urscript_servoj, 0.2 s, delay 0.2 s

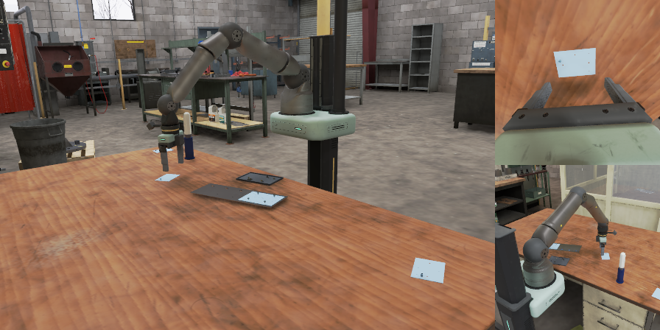R joints 0 58 -4 80 5 43 51, 651 -31 816, -1 0 -100, -83 -55 1, 104. Torso joints 556. Base. Camera 1322 1353 1209, -57 -78 -26, -80 60 -3
servoj([0.0035, 1.0066, -0.0732, 1.3908, 0.0882, 0.7511, 0.8840])
rq_move(13)
set_torso([0.556])
set_base([0.000, 0.000, 0.0000])

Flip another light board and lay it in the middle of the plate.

servoj([0.0018, 1.0162, -0.0730, 1.3873, 0.0888, 0.7452, 0.8850])
rq_move(19)
